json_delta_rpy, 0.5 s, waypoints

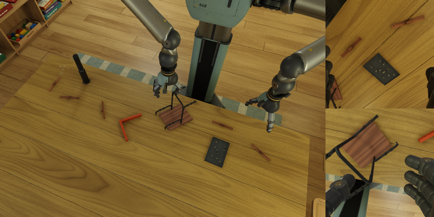R 482 -96 257, -1 0 -100, 28 -96 0, 69, tips 0 -44 145, 23 42 147, 0 42 146, -23 42 147. L 456 343 261, 0 0 -100, 77 64 0, 126, tips 0 76 145, 23 -74 147, 0 -74 147, -23 -74 147. Base. Camera 1101 117 1143, -50 -19 -85, -36 93 0

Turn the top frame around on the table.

{"right": {"position": {"x": -9.9, "y": 4.7, "z": -0.2}, "rotation": {"roll": -0.2, "pitch": 0.0, "yaw": -31.1}, "thumb": {"thumb_x": 0.0, "thumb_y": 0.1, "thumb_z": 0.0}, "index": {"index_x": 0.0, "index_y": -0.1, "index_z": 0.0}, "middle": {"middle_x": 0.0, "middle_y": -0.1, "middle_z": 0.0}, "ring": {"ring_x": 0.0, "ring_y": -0.1, "ring_z": 0.0}}, "left": {"position": {"x": -0.1, "y": 0.0, "z": 0.2}}}
